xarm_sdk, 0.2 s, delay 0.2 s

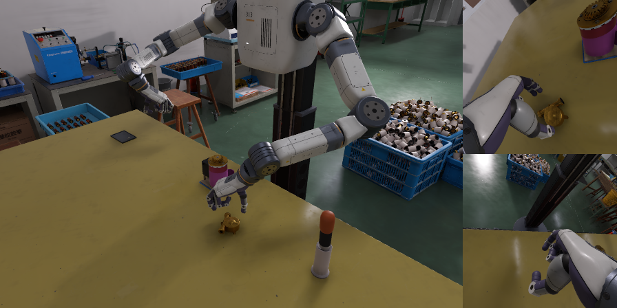R 396 -328 173, 4 -13 -99, -82 56 -11, 30, tips 16 16 107, 16 78 107, 7 44 74, -10 40 66, -21 39 59. L 514 243 76, 0 0 -100, -54 84 0, 74, tips 15 -2 125, 23 -91 125, 6 -91 125, -9 -41 66, -21 -39 60. Base. Camera 1020 823 712, -58 -64 -50, -73 68 -2
right.set_servo_cartesian([396.0, -328.4, 173.3, -173.8, -5.0, -124.9])
right.set_gripper_position(262)
right.move_thumb(15.7, 16.1, 106.8)
right.move_index(15.9, 77.5, 107.5)
right.move_middle(6.6, 44.0, 73.7)
right.move_ring(-10.1, 40.3, 65.8)
right.move_little(-21.4, 39.3, 59.2)
left.set_servo_cartesian([513.7, 242.9, 75.5, -179.9, -0.3, -147.0])
left.set_gripper_position(656)
left.move_thumb(15.0, -2.0, 124.5)
left.move_index(23.5, -90.8, 125.3)
left.move_middle(6.2, -91.3, 125.3)
left.move_ring(-9.5, -40.7, 65.7)
left.move_little(-21.4, -38.9, 59.8)
base.move(0.0, 0.0, 0.0)

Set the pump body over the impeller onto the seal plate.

right.set_servo_cartesian([395.9, -328.4, 173.3, -173.8, -5.0, -124.9])
right.set_gripper_position(259)
right.move_thumb(15.4, 16.3, 106.7)
right.move_index(15.8, 77.6, 107.5)
right.move_middle(6.6, 44.0, 73.8)
right.move_ring(-10.1, 40.3, 65.9)
right.move_little(-21.3, 39.3, 59.3)
left.set_servo_cartesian([516.5, 248.3, 70.6, -179.9, -0.2, -147.5])
left.move_thumb(15.0, -2.8, 124.2)
left.move_index(23.4, -90.9, 125.3)
left.move_middle(6.1, -91.7, 125.6)
left.move_ring(-9.5, -40.7, 65.8)
left.move_little(-21.2, -39.7, 59.9)
